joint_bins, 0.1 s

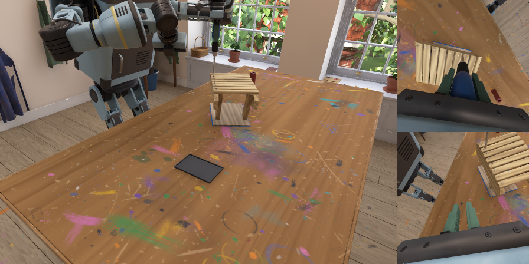R joints 97 43 -70 96 -61 88 115, 446 -130 318, -31 54 -78, 87 50 0, 15. L joints 101 39 -62 111 94 -114 -72, 428 185 352, 0 -1 -100, -59 80 -1, 36. Torso joints 472. Base. Camera 1076 -859 563, -50 71 -50, 81 58 2

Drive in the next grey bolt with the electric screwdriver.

130 128 129 129 128 128 129 35 134 126 122 125 130 131 128 0 126 128 128 128
